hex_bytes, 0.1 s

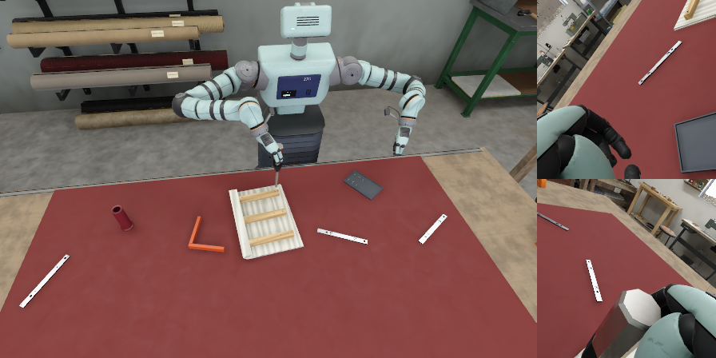R 38 752 770, 22 97 13, 47 1 -88, 24, tips 10 20 104, 18 58 106, 3 53 105. L 521 808 861, 0 100 0, 22 0 98, 2, tips 14 -28 91, 15 -51 92, 5 -36 63. Base. Camera 981, 1 75 66, 100 -1 0

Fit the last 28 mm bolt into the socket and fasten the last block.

7F77FD80D800800800E65800800800800800800800800800800800800800800800F7A800800800800800800800800800800800800
